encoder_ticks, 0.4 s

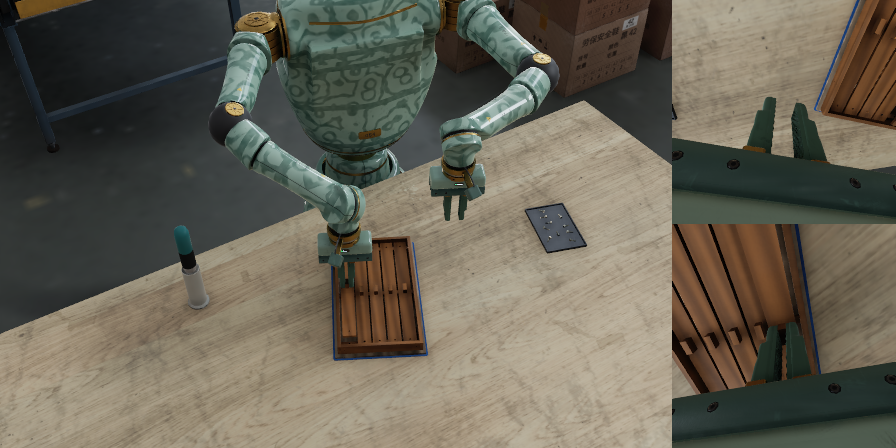R joints 101 26 -109 74 -113 82 38, 607 -177 62, 8 -2 -100, -22 -98 0, 7. L joints 96 19 -85 81 121 -113 -94, 561 79 147, -1 -1 -100, -21 -98 1, 19. Torso joints 254. Base. Camera 1769 -416 1374, -71 14 -69, 24 97 -5
3198,2345,805,2893,763,2978,2479,7,3143,2268,1079,2965,3430,767,974,19,254,0,0,2048

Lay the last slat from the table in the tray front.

3177,2341,806,2881,768,2968,2476,0,3143,2268,1079,2965,3430,767,974,19,254,0,0,2048
